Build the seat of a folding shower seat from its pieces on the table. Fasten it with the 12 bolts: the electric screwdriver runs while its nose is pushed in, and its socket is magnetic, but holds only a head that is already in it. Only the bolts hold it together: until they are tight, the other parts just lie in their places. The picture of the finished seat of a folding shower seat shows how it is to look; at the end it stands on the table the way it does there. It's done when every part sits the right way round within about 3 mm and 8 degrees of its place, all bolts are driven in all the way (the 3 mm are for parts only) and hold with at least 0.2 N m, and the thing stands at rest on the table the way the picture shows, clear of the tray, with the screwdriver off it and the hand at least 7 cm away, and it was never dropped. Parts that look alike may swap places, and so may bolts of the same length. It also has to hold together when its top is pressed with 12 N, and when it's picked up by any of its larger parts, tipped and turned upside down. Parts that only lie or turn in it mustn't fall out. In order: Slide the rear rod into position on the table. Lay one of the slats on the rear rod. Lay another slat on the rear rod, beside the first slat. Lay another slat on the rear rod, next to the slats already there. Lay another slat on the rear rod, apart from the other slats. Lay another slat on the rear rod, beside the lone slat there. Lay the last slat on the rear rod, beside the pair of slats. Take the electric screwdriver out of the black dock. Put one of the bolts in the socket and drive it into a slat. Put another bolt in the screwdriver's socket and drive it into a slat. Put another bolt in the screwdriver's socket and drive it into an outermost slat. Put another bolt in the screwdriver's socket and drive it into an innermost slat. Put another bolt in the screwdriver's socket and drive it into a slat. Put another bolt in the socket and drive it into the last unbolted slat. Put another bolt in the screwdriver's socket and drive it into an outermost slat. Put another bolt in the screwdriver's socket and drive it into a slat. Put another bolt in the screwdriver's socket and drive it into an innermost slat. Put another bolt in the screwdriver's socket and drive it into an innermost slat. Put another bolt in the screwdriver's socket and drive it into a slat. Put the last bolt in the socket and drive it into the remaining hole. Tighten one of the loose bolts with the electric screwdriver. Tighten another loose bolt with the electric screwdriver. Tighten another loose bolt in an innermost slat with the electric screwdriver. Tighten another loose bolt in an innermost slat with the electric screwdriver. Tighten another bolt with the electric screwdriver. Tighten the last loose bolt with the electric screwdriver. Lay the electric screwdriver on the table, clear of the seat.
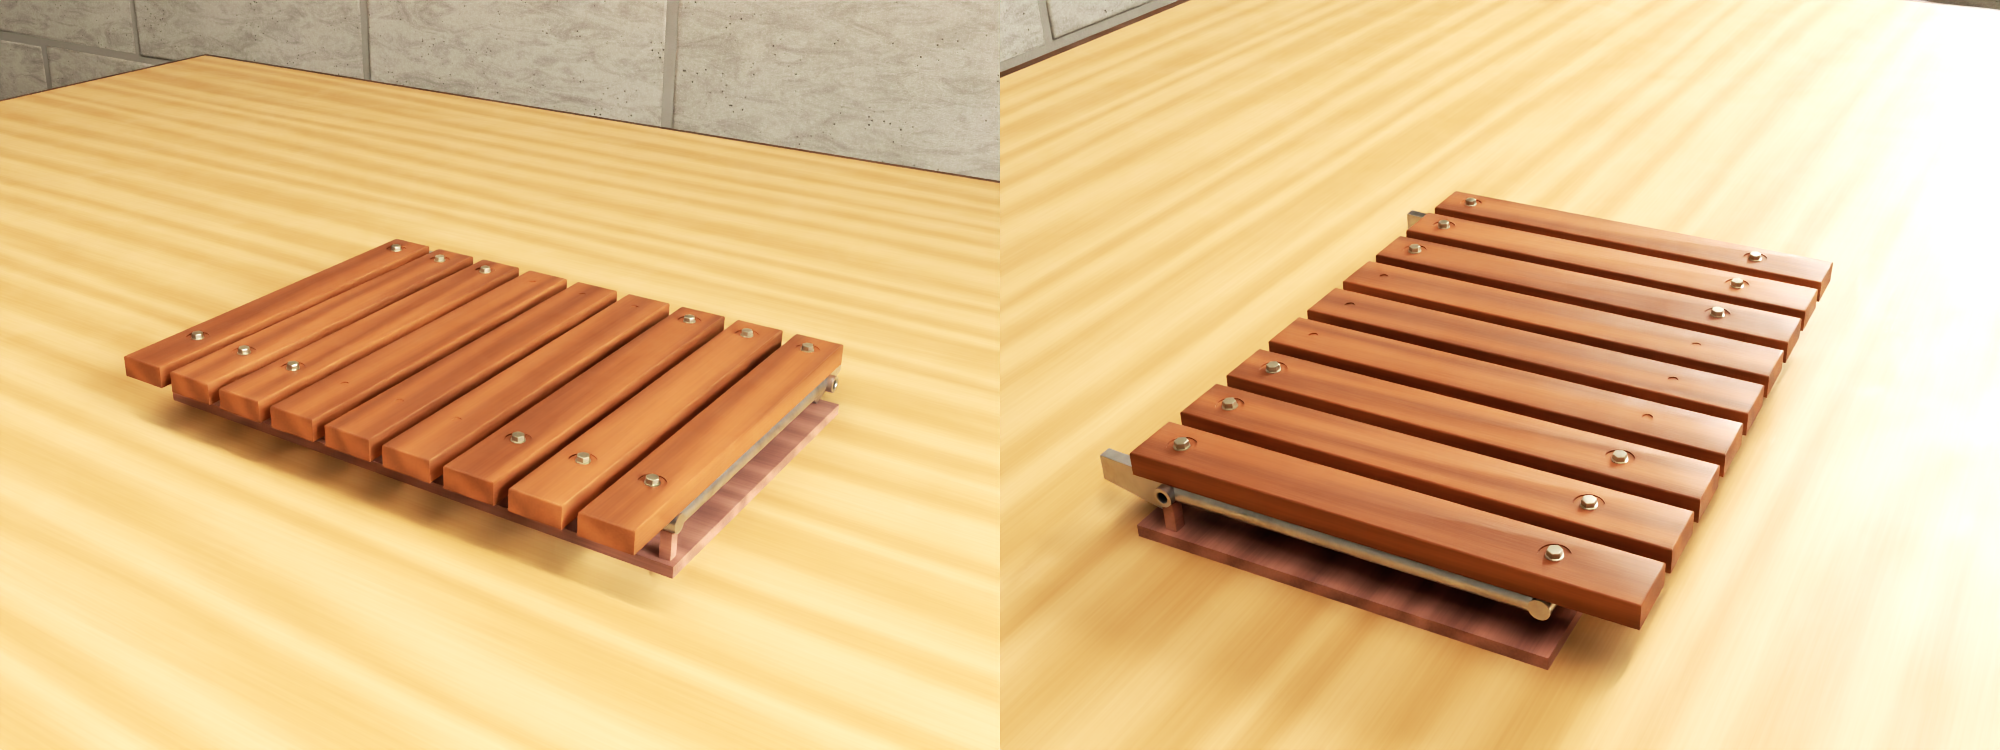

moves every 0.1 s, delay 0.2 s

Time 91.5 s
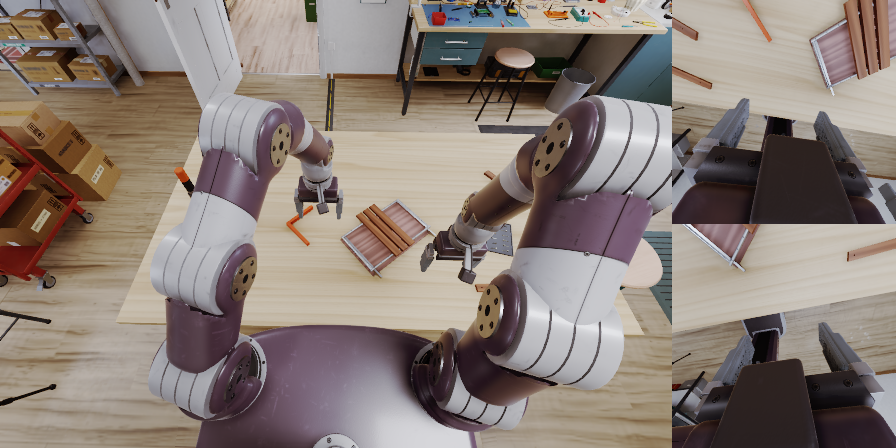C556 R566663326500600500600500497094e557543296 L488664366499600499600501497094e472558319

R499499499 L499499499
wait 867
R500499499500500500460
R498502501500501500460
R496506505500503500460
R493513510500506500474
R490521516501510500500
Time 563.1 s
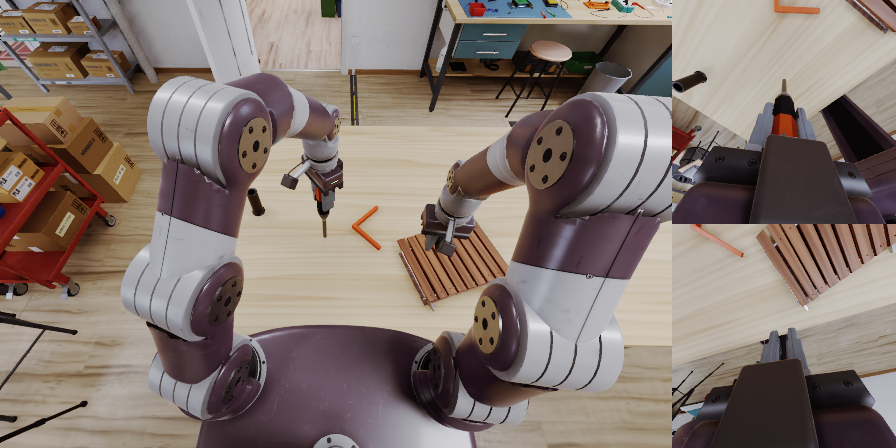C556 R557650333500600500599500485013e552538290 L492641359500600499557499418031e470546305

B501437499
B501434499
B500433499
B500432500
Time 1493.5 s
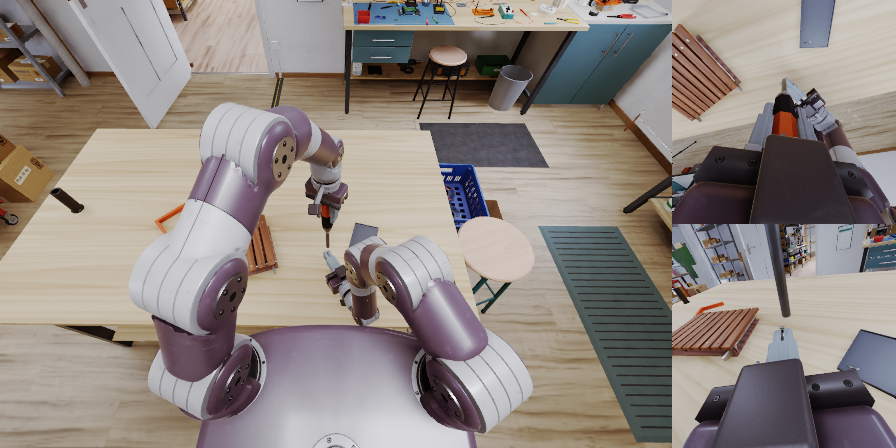C556 R491710360451512586587500549002e517634315 L493661362499600498589500455031e474559314

L498501496
L499502495
L499502495
L499502496
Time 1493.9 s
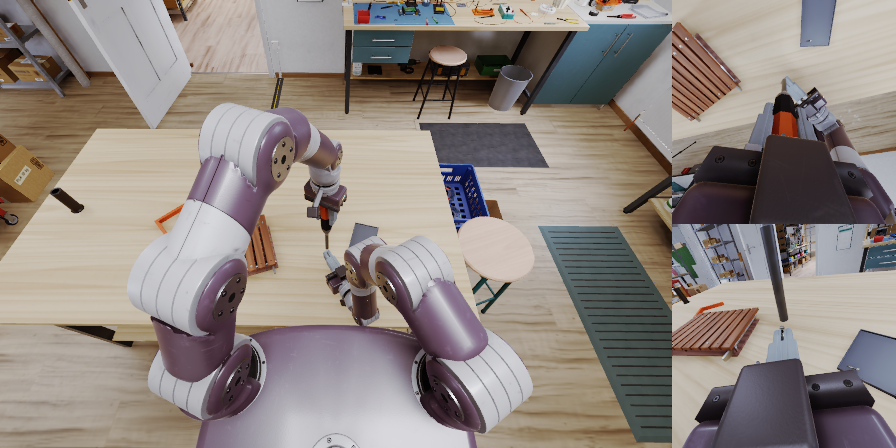C556 R491710360451512586587500549002e517634315 L493663361499600499589500455031e473559313

L499501498
L499501499
hold
L500500499
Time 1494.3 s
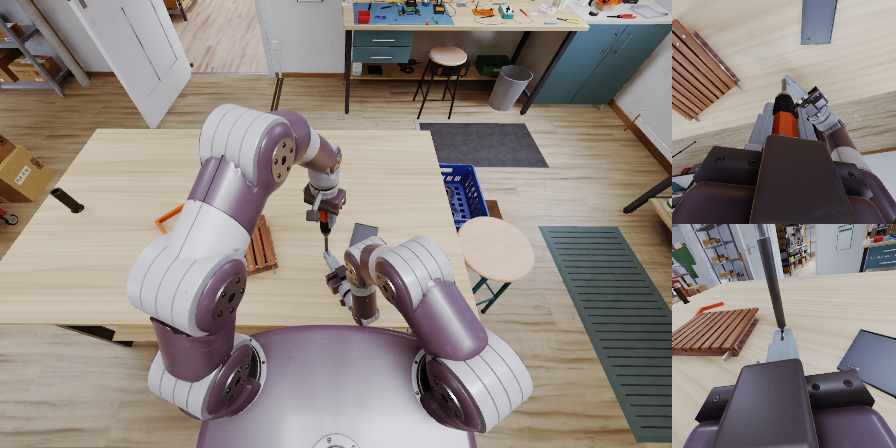C556 R491710360451512586587500549002e517634315 L492664360499600498589500455031e473559314

L500501499
L500498499
hold
hold
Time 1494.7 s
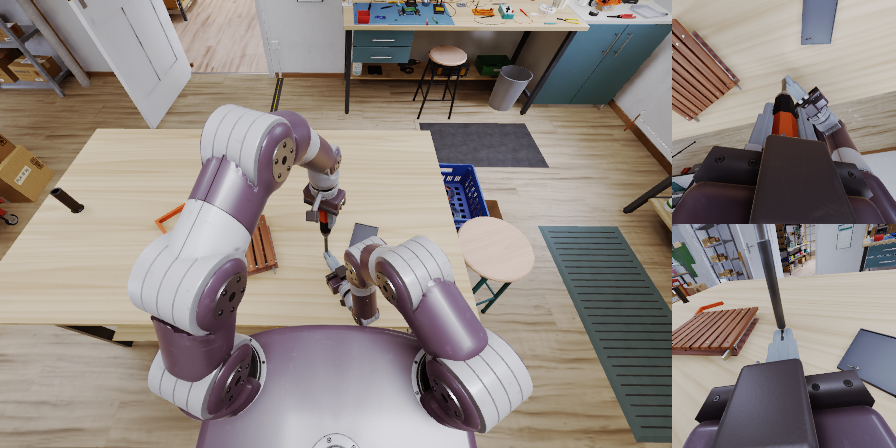C556 R491710360451513586587500549002e517634315 L492665360499600498589500455031e473559314

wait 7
L499498499
hold
L500499498
L501499498
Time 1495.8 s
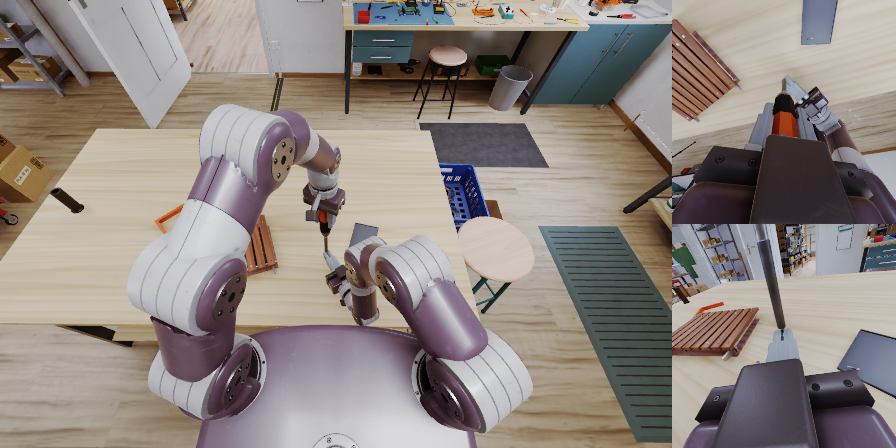C556 R491710360451512586587500549002e517634315 L492664360500600498589500455031e473559314

hold
L502499499
L502499500
L501499501
